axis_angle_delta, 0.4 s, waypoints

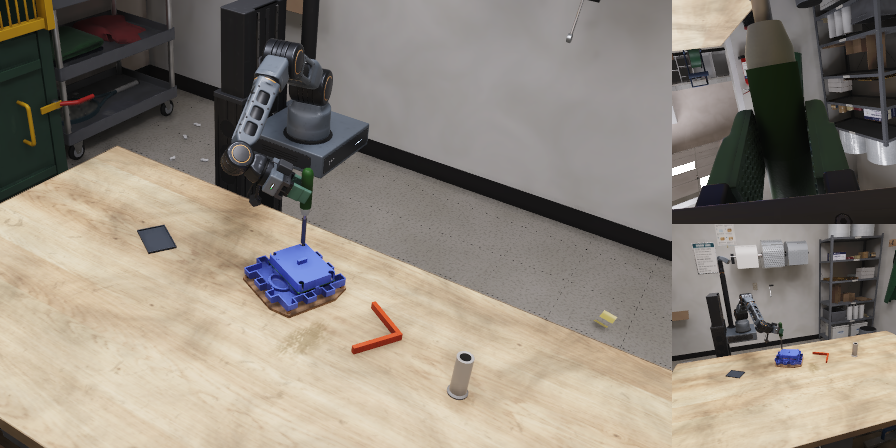R 341 -464 987, 79 45 -42, -50 87 0, 30. Base. Camera 1179 -1848 1964, -39 74 -55, 85 51 8

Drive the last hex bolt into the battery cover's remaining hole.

position: 0.0 0.0 -0.8; rotation: 0.52 -0.82 -0.25 0.1; gripper: 0.0
base: 0.0 0.0 0.0
